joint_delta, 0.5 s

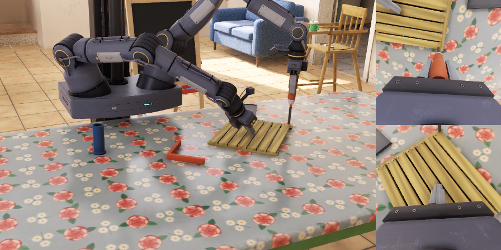R joints -37 94 13 41 12 41 105, 444 376 791, -15 63 -76, 97 23 0, 0. L joints 27 32 -23 73 -2 62 3, 417 572 929, -1 0 -100, -73 68 1, 34. Torso joints 507. Base. Camera 1851 -559 1446, -84 40 -36, 42 91 2

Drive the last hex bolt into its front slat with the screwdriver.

R499505498496499502502500 L502506500503501492500466 B500500500
